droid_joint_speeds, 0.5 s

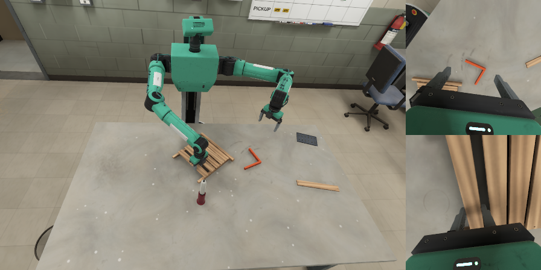R joints 88 3 -110 54 -79 73 11, 716 9 33, 0 -1 -100, -63 78 -1, 37. L joints 96 68 -84 99 94 -101 -21, 562 441 251, 0 0 -100, 80 61 0, 106. Torso joints 570. Base. Camera 1467 -101 1127, -68 11 -73, 8 99 8

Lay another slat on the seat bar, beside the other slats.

[0.00, 0.01, 0.00, 0.03, -0.01, -0.02, 0.02, 0.56, 0.00, 0.00, 0.00, 0.00, 0.00, 0.00, 0.00, 0.04, 0.000, 0.000, 0.000, 0.000]
